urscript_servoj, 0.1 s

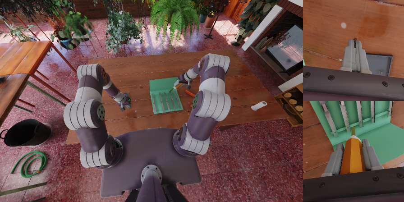R joints 23 33 36 71 35 43 -49, 517 -291 922, 19 34 -92, -2 94 34, 35. L joints 1 38 37 92 51 21 -52, 417 131 818, -1 -27 -96, 4 96 -27, 2. Torso joints 734. Base. Camera 10 -10 1593, 49 -6 -87, -12 -99 0
servoj([0.4081, 0.5750, 0.6319, 1.2369, 0.6103, 0.7442, -0.8618]) # right
rq_move(160) # right
servoj([0.0126, 0.6685, 0.6421, 1.6020, 0.8867, 0.3629, -0.9045]) # left
rq_move(251) # left
set_torso([0.734])
set_base([0.000, 0.000, 0.0000])

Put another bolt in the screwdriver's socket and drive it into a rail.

servoj([0.3541, 0.4627, 0.6757, 1.3450, 0.6619, 0.7490, -0.8612]) # right
rq_move(187) # right
servoj([0.0492, 0.6662, 0.6638, 1.6191, 1.0646, 0.4293, -0.7523]) # left
rq_move(255) # left
